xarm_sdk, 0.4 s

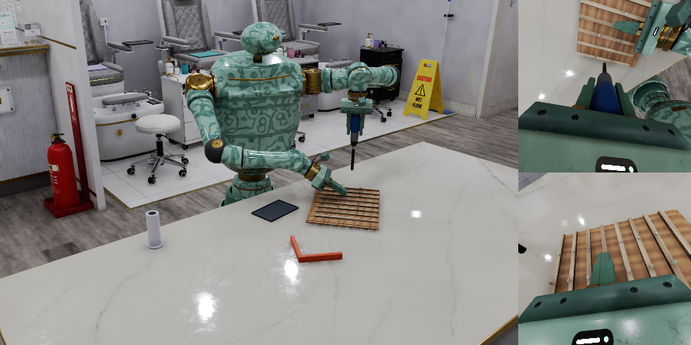R 543 199 46, 42 75 -51, 87 -49 0, 0. L 455 272 242, 1 -1 -100, -48 -87 0, 34. Base. Camera 2095 -575 816, -89 26 -38, 28 96 0
right.set_servo_cartesian([543.3, 199.3, 46.3, 179.8, -59.6, 61.1])
right.set_gripper_position(0)
left.set_servo_cartesian([455.1, 271.7, 241.7, 179.9, -0.9, -29.0])
left.set_gripper_position(264)
base.move(0.0, 0.0, 0.0)

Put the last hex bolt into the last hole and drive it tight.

right.set_servo_cartesian([542.9, 199.3, 37.8, 179.8, -59.6, 61.0])
right.set_gripper_position(3)
left.set_servo_cartesian([469.8, 267.2, 241.1, 179.9, -0.9, -29.0])
left.set_gripper_position(0)
